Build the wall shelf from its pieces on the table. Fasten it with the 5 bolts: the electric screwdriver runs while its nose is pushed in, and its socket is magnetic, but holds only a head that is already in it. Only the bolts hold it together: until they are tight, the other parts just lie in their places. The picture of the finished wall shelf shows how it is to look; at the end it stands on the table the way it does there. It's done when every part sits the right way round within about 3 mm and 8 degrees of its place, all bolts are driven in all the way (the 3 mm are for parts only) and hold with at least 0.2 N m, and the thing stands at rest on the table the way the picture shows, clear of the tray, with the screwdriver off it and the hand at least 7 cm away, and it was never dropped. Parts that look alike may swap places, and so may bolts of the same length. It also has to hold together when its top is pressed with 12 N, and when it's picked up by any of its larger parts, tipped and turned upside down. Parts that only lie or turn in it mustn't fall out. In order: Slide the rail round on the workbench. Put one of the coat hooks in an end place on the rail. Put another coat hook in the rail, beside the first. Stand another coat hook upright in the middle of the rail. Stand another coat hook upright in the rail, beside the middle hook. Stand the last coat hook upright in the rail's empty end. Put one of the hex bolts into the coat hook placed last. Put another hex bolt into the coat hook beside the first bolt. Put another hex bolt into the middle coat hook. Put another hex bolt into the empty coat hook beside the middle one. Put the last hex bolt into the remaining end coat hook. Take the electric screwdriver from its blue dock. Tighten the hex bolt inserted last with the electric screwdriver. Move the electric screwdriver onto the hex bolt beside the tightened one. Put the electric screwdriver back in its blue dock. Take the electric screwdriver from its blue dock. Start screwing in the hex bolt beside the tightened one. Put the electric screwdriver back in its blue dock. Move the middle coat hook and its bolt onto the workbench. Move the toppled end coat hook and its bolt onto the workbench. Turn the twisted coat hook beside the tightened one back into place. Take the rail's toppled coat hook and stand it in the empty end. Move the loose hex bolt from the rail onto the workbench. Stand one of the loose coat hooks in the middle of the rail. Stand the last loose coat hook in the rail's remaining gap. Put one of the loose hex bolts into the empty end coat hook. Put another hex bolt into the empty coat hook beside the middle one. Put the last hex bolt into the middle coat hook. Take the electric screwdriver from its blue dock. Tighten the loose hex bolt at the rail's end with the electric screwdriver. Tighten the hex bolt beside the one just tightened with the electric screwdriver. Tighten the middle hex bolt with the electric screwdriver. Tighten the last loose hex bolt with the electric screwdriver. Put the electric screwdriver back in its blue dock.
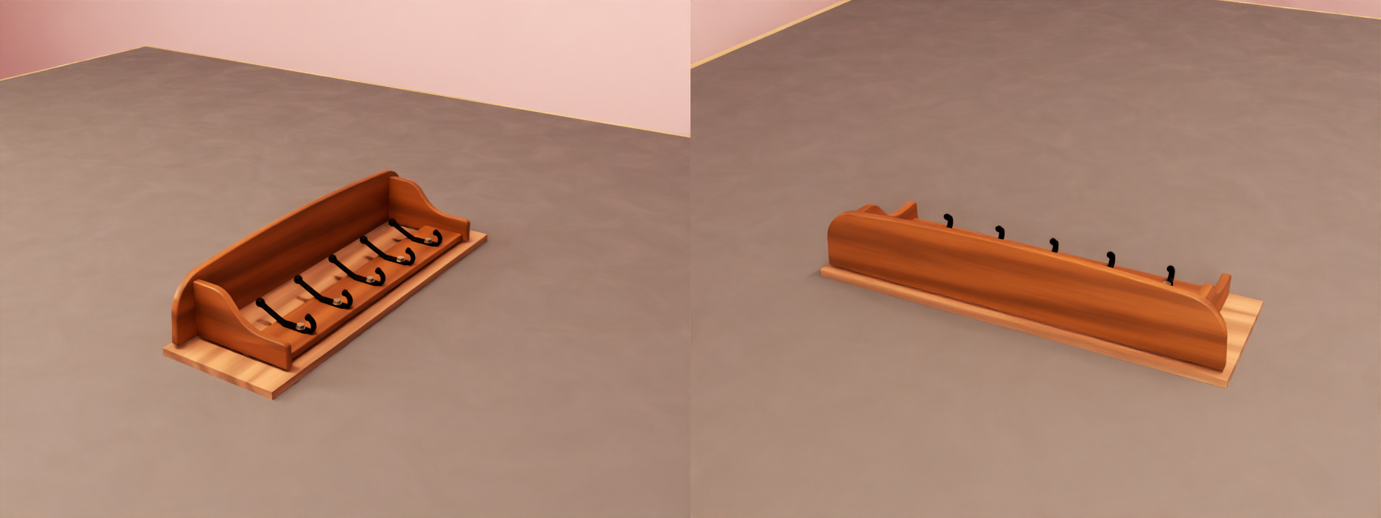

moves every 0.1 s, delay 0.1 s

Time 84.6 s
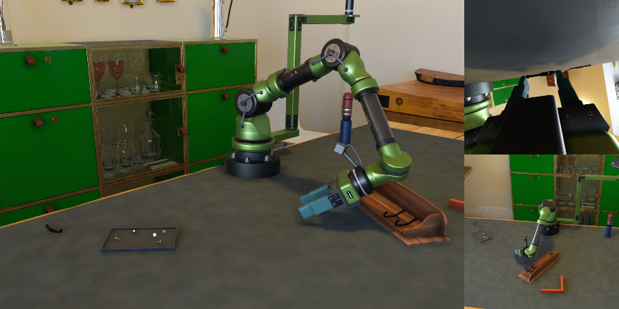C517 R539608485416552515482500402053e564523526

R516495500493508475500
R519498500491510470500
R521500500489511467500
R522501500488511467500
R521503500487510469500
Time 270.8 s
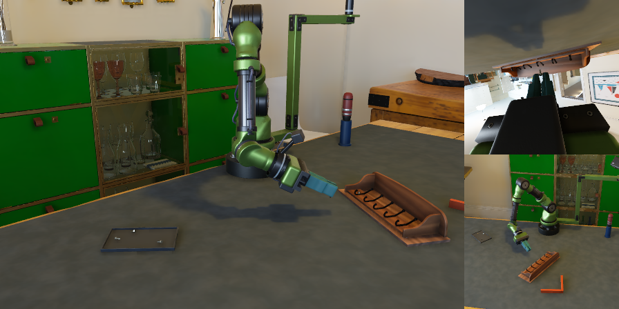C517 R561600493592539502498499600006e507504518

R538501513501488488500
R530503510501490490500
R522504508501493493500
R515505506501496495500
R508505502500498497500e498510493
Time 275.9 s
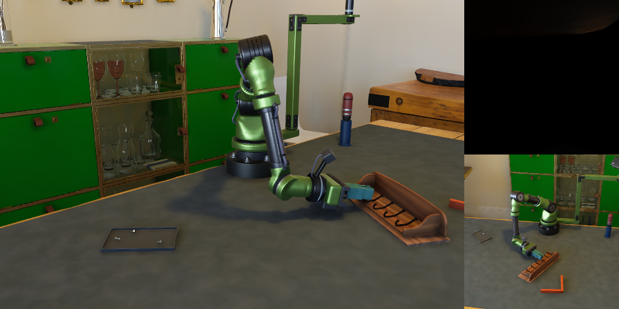C517 R582605500596517524476500597006e511521504

hold
R500502500
R500502500502500500500
R499501499504500499500
R499501499504500499500
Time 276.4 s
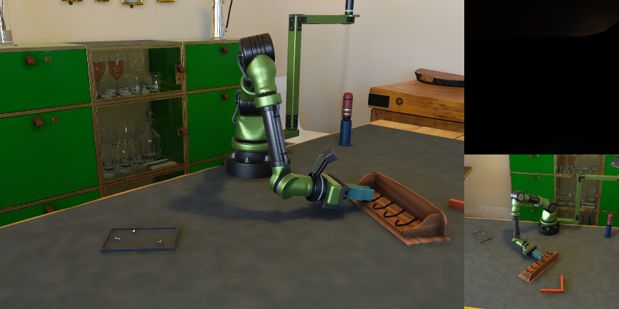C517 R583605500595520524476500597006e512520505

hold
hold
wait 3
Re506499501
hold
hold
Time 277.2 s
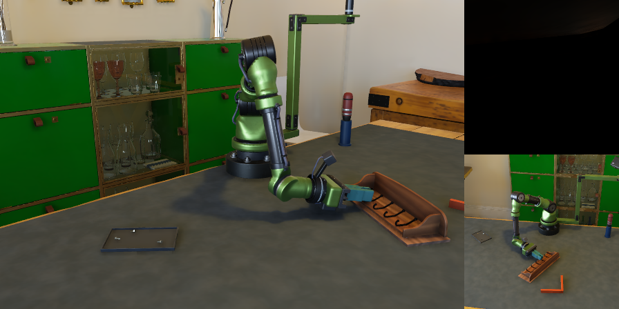C517 R582606500595518525476497597006e513521504

R500500500
hold
R500502500
hold
R500501500
R500501500
hold
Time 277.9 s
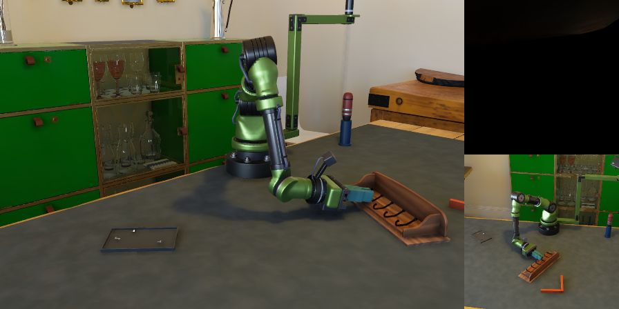C517 R582606500595518524476497597006e513521504

hold
hold
hold
hold
hold
hold
R500501500500500500517
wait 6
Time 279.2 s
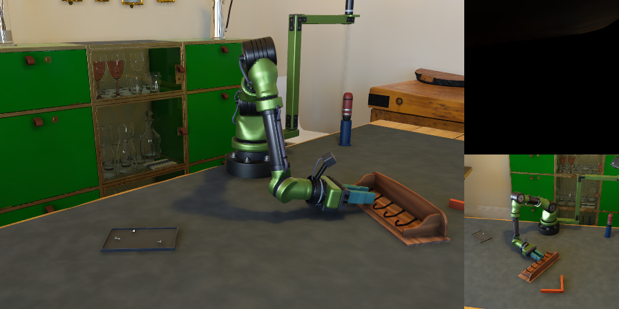C517 R582606500595518524476497597023e513522503

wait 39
R500499500
R500497500
R500495500
R500491500
R497488498499500501500
R492487494499501503500
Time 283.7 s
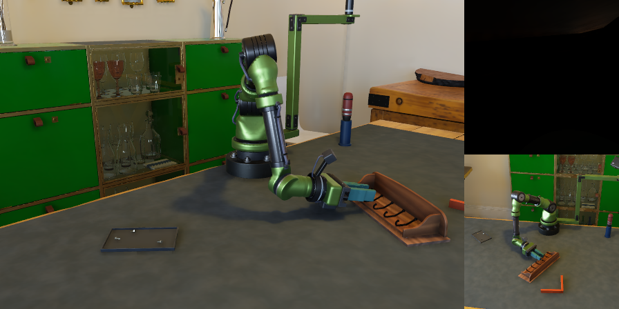C517 R582605500595518524476497597023e513519505

R487488490499502504500
R480490486499503505500
R474493482499504507500
R468497478499505509500
R463501474498505510500
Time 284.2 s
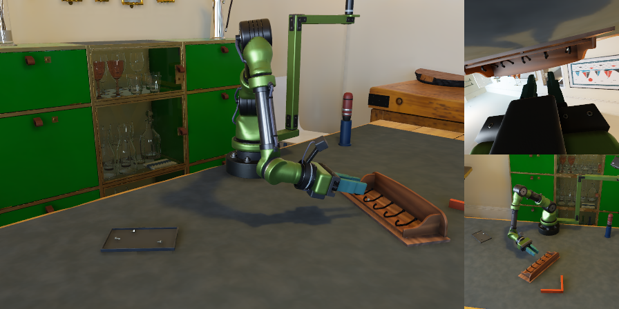C517 R575598494595525520480497598023e511510511

R461502473498506511500
R460502474499506511500
R458503475499506511500
R458503476499507512500
R457503478499507512500
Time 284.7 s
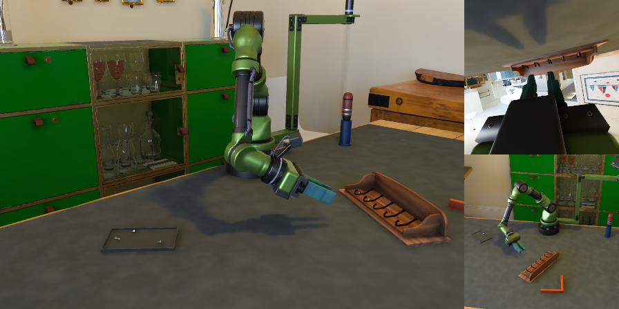C517 R551599479588546508492497600023e507506515

R456503479500506512504
R456504479500506513500
R455504481500507513500
R455503483501507512500
R454502485501507513504
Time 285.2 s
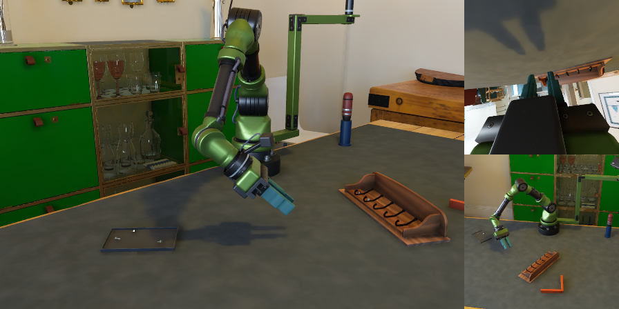C517 R527601466575566497506498600024e504505517

R454503486501507513500
R455503487502507513500
R454504489503508513500
R453504490502508513500
R453503492502507513503
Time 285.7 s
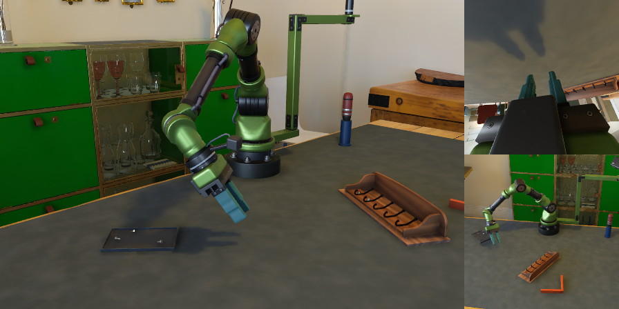C517 R501602459556582490520498598028e503506515

R453503493503507513500
R452503495504507513495
R451503497504507513500
R452503498504507512500
R454504500504507511500
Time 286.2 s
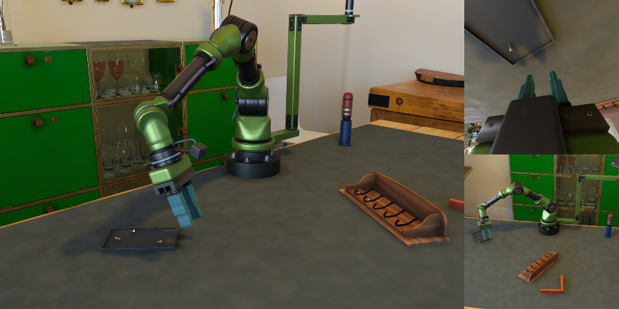C517 R474604455532594490534499594029e500511512

R459505501504507510500
R467505501504505509500
R475504501503504507500
R482504501502503505500
R490504501
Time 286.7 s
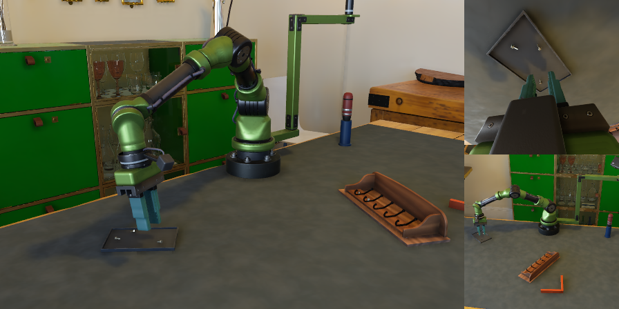C517 R454606455514599494545499590026e497518507

R496503500500500501500
R499501500500500501500
hold
hold
hold
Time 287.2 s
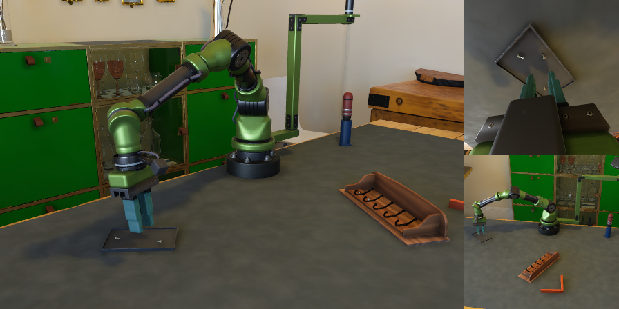C517 R451607455511599495546499589026e497519507

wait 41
R500500500500500500493
R503500498
R506501496500500500485
R511502494500499500500
R517502492500498500500
R520502490500498500500
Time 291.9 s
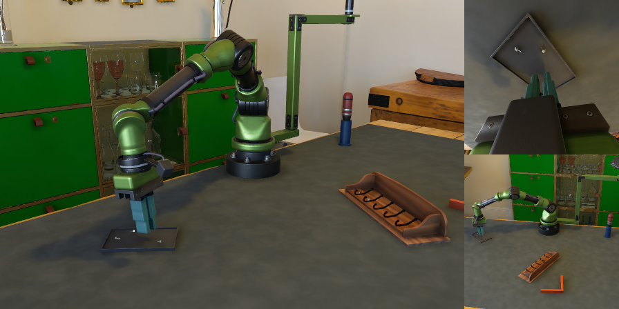C517 R455608453511599495545499589011e498519506

R520503489500498500500
R517504491
R513505494
R508506496
R503506499
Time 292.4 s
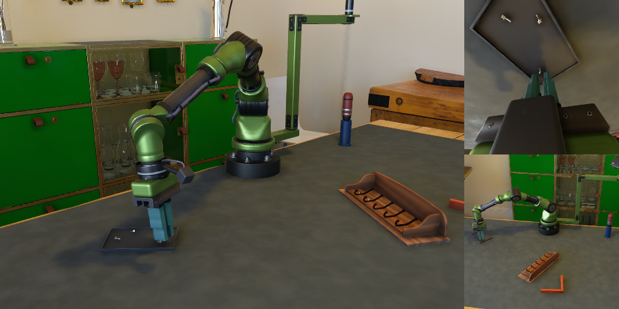C517 R464610448512599495543499590011e503520505

R500505500
R499504500
R499503500
hold
R500501500
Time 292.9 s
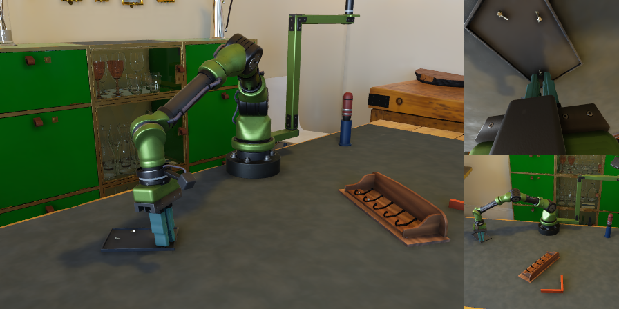C517 R464612448512599495543499590011e503521504

hold
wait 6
R500500500500499500495
hold
hold
hold
